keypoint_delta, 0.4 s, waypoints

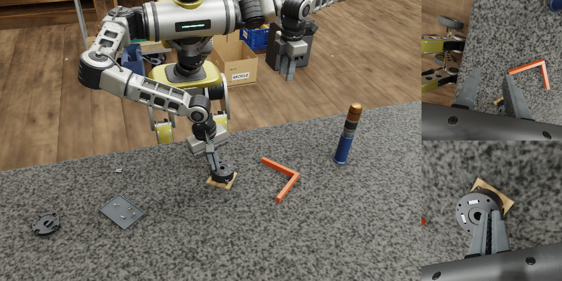R 17 770 812, 21 98 -1, -90 19 -39, 4. L 240 573 1019, 0 100 0, 33 0 -94, 31. Base. Camera 842, 0 64 77, 100 -1 0

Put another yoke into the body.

R513501498473507501480502504 L500500500 B500500500
